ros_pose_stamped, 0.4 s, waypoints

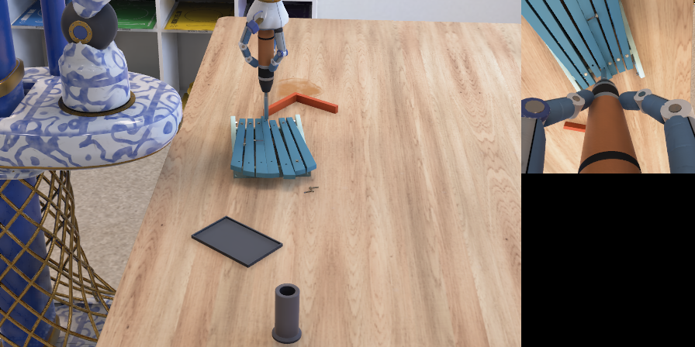R 400 178 188, -5 5 -100, -69 72 7, 29, tips 0 -25 146, 18 11 144, -17 12 144. Base. Camera 531 -1639 903, -7 87 -48, 100 8 0
pose: {position: {x: 0.4004, y: 0.1778, z: 0.1876}, orientation: {x: 0.370, y: -0.928, z: -0.031, w: 0.016}}
gripper: {position: 0.0289}
thumb: {thumb_x: 0.0000, thumb_y: -0.0250, thumb_z: 0.1456}
index: {index_x: 0.0181, index_y: 0.0106, index_z: 0.1442}
middle: {middle_x: -0.0174, middle_y: 0.0124, middle_z: 0.1442}
base: {forward: 0.0000, left: 0.0000, turn_left: 0.000}

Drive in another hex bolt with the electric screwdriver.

pose: {position: {x: 0.4002, y: 0.1774, z: 0.1950}, orientation: {x: 0.370, y: -0.928, z: -0.031, w: 0.017}}
gripper: {position: 0.0140}
thumb: {thumb_x: -0.0010, thumb_y: -0.0049, thumb_z: 0.1365}
index: {index_x: -0.0013, index_y: 0.0016, index_z: 0.1331}
middle: {middle_x: 0.0057, middle_y: -0.0051, middle_z: 0.1278}
base: {forward: 0.0000, left: 0.0001, turn_left: 0.000}
